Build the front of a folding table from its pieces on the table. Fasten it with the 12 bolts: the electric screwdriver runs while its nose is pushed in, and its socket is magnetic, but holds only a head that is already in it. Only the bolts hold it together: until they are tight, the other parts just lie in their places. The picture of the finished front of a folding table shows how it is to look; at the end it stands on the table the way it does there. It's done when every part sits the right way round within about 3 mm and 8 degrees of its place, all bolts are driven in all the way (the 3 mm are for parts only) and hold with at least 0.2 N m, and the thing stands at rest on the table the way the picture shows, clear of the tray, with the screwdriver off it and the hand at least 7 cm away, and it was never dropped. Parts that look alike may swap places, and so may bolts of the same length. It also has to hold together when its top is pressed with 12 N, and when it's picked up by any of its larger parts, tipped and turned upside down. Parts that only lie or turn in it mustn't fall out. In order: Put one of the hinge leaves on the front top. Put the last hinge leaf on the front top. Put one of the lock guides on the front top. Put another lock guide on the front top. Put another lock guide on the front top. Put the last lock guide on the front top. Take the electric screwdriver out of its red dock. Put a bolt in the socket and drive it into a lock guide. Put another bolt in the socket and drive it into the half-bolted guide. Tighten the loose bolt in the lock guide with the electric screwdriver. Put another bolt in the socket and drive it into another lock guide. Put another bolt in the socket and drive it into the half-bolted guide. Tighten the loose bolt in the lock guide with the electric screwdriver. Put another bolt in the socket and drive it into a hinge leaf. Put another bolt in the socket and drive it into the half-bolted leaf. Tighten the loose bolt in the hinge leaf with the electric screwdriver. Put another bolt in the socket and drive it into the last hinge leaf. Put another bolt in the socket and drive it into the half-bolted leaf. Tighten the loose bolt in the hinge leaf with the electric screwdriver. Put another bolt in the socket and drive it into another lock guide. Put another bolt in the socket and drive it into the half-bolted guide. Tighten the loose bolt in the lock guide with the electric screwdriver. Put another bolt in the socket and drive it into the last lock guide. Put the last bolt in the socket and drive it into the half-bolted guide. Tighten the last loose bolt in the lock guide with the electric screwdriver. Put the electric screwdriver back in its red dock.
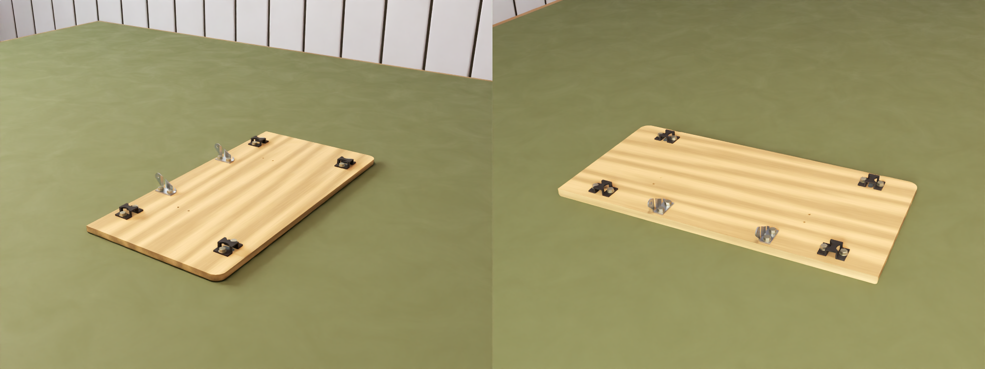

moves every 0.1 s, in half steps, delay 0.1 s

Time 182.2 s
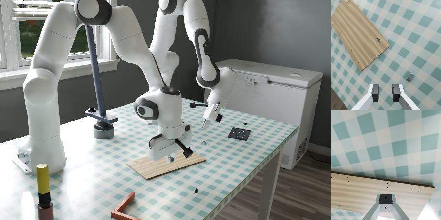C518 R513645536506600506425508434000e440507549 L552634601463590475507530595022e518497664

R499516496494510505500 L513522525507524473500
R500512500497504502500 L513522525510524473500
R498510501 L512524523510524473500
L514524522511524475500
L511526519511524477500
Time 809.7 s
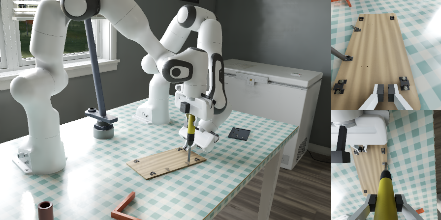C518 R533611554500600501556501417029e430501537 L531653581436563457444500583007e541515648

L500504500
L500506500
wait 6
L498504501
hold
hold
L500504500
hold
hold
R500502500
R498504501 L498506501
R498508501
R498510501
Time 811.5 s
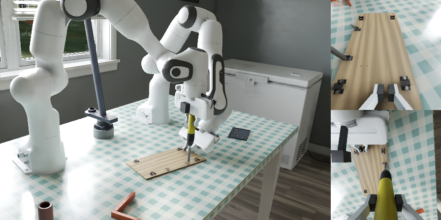C518 R533611554500600501556501417029e430501537 L531653581436563456444500583007e541515647

R500508500 L498508501
hold
hold
hold
hold
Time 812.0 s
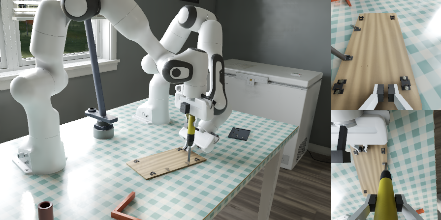C518 R533611554500600501556500417029e431501537 L531653581435563456444500583007e541515647

hold
hold
hold
hold
hold
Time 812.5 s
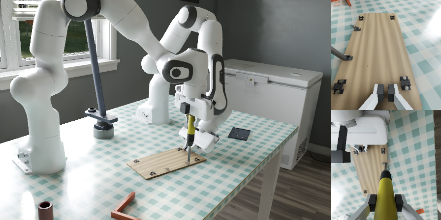C518 R533611554500600501556500417029e431501537 L531653581435563456444500583007e541515647

hold
hold
hold
hold
hold
R498500501
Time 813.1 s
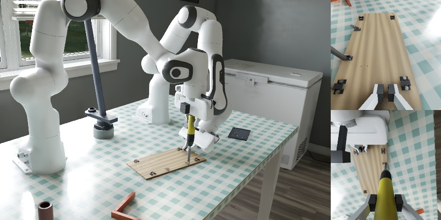C518 R533611554500600501556500417029e431501537 L531653581435563456444500583007e541515647

R498498501
hold
R500500500
hold
hold
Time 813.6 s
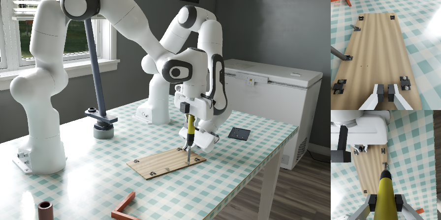C518 R533611554501600501556500417029e430501538 L531653581435563456444500583007e541515647

hold
hold
hold
hold
hold
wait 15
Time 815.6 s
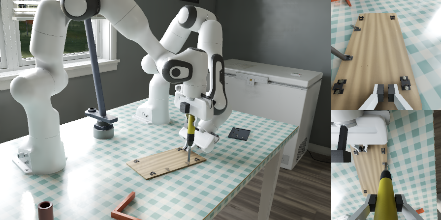C518 R533611554501600501556500417029e430501538 L531653581435563456444500583007e541515647

hold
hold
hold
hold
hold
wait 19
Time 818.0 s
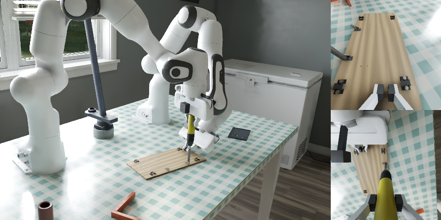C518 R533611554501600501556500417029e430501538 L531653581435563456444500583007e541515647

hold
hold
hold
hold
R500500500
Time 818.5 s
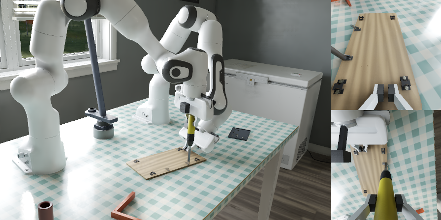C518 R533611554501600501556500417029e430501538 L531653581435563456444500583007e541515647

R500494500 L500510500
R500488500 L500512500
R500478500 L498512501
R500472500
R500470500
R500468500
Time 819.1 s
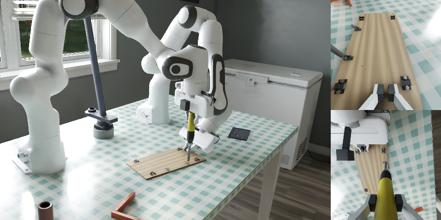C518 R533607554500600501556501417029e429500538 L531653581435563456444500583007e541515647

R500468500 L497508502
R500470500 L497504502
R502474499 L498496501
R502478499 L501486502500500497500
L510474507496506491500
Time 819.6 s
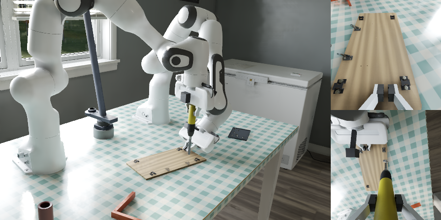C518 R533600554500600501556501417029e425499539 L531653581436563456444500583007e541515647

R500494500 L520470518494512485504
L535474532492518479500
L544482540491520474500
L548488547490522473500
L548492547491524474500
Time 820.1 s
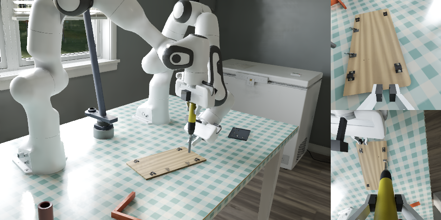C518 R533599554500600501556501417029e425498539 L538647587441570460455513588011e535508653

L548494547493524473500
L548496547494524475500
L550498545494526475500
L550502545494526475500
L547500545496526474500
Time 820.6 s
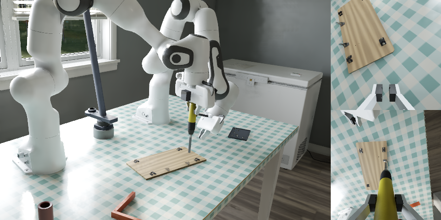C518 R533599554500600501556501417029e425498539 L549645599450579466478526594011e532504658

L545500546497526475500
L547500545498528477500
L548504547498528477500
L548502547498528477500
L548502547499528478500
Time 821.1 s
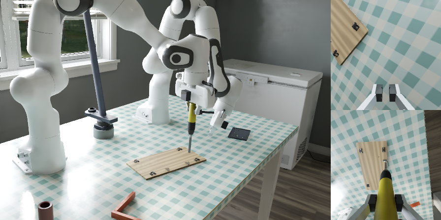C518 R533599554500600501556501417029e425498539 L562645611461588474509532594011e531502662

L550500545499528478500
L550502545500528480500
L551502547502528479500
L551504547502530479500
L551504547503530480500
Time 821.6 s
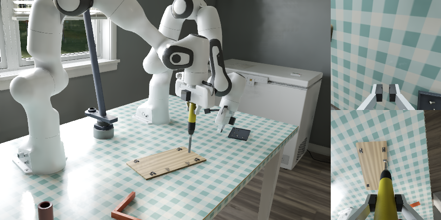C518 R533599554500600501556501417029e425498539 L576646625475595483542527586011e532502665

L550504545503530480500
L548502547504530482500
L547502548506530481500
L547506548507530483500
L546508543507530483500
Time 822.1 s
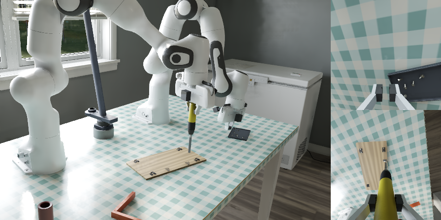C518 R533599554500600501556501417029e425498539 L589646637488599491569515571011e535503667

L542510538507528485500
L536510533506524488500
L526512526506518491500
L516514516504512492500
L507512507
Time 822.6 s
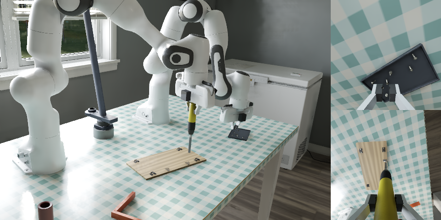C518 R533599554500600501556501417029e425498539 L599649647498600499585502553011e539505667

L502510503
hold
L500502500
hold
hold
hold
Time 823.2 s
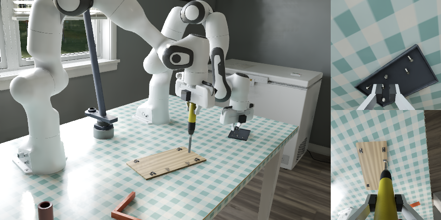C518 R533599554500600501556501417029e425498539 L600651648500600500586500551011e541507667

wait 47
L500502500
L501514502
L500528503
L498528504
L498514501
hold
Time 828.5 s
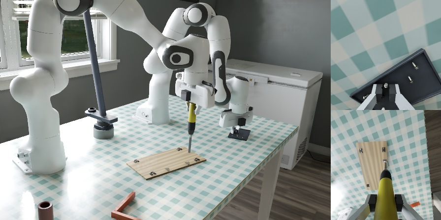C518 R533599554500600501556501417029e425498539 L600656649500600500586500551011e545509665

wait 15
L500500500500500500496
hold
L500500500500500500496
L500500500500500500497
hold
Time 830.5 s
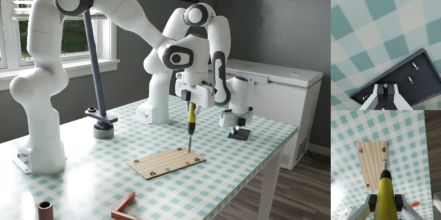C518 R533599554500600501556501417029e425498539 L600656649500600500586500551007e545509665

hold
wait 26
L500496500
L500492500
L503488500
L505488504
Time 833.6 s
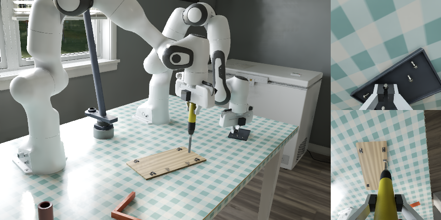C518 R533599554500600501556501417029e425498539 L600655649500600500586500551006e544509666

L512490513
L515496521
L513504518
L506508508
L501508502
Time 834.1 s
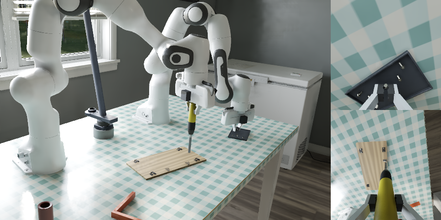C518 R533599554500600501556501417029e425498539 L603654652500600500586500551006e544508668

hold
hold
L500500500
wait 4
L500504500
L500508500
L498508501
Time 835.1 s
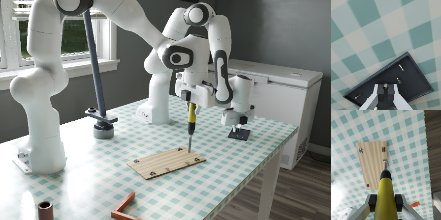C518 R533599554500600501556501417029e425498539 L603655652500600500586500551006e545509667

hold
L500500500
hold
hold
hold
L500500500500500500506
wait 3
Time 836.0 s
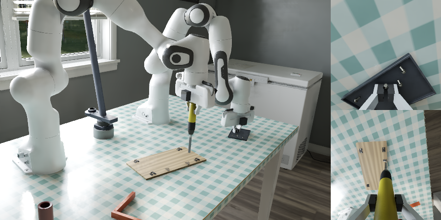C518 R533599554500600501556501417029e425498539 L603656652500600500586500551010e546510667

hold
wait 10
L500496500
L500492500
L500488500
L500486500
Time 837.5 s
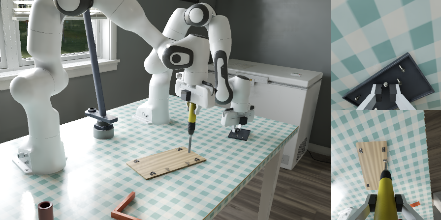C518 R533599554500600501556501417029e425498539 L603655652500600500586500551012e546509667

L504484495
L505486489500500500496
L505492489
L504496492
L502498496500500500505
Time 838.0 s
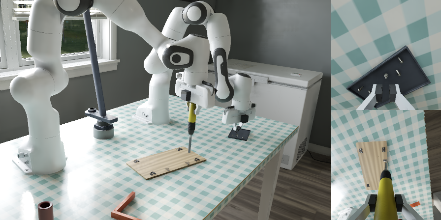C518 R533599554500600501556501417029e425498539 L604652651500600500586500551011e543508668

hold
hold
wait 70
L500506500
L501520502500498500500
L501528502
